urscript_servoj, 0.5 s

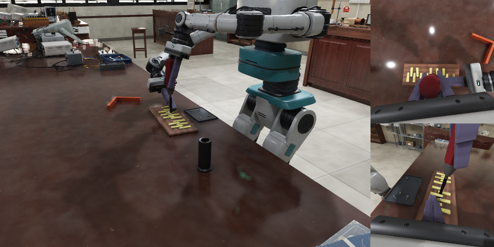R joints 55 40 -73 76 -57 57 -83, 497 -67 34, -4 82 -58, 100 5 0, 0. L joints 92 5 -91 81 -106 87 -98, 532 -31 157, 31 3 -95, 9 -100 0, 33. Torso joints 333. Base. Camera 973 1037 489, -40 -82 -40, -90 44 0
servoj([0.9591, 0.7035, -1.2819, 1.3230, -1.0024, 0.9920, -1.4461]) # right
rq_move(255) # right
servoj([1.6019, 0.0875, -1.5930, 1.4188, -1.8544, 1.5104, -1.7116]) # left
rq_move(189) # left
set_torso([0.333])
set_base([0.000, 0.000, 0.0000])

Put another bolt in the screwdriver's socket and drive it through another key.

servoj([0.9590, 0.7035, -1.2849, 1.3234, -1.0067, 0.9905, -1.4440]) # right
rq_move(246) # right
servoj([1.5978, 0.0871, -1.5958, 1.4183, -1.8579, 1.5068, -1.7106]) # left
rq_move(255) # left
set_base([0.000, 0.000, 0.0001])
